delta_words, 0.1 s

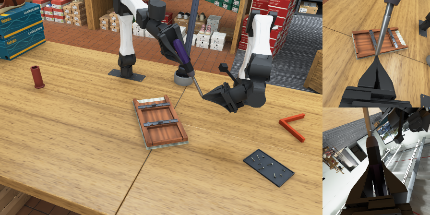R 95 413 848, 54 13 -83, 80 -39 45, 28. L 180 551 834, -81 57 13, 16 0 99, 0. Camera 725, 2 59 81, 100 -3 0

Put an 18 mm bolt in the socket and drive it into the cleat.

R up 2 tipaway 0 close 10 L right 0 tipaway 0
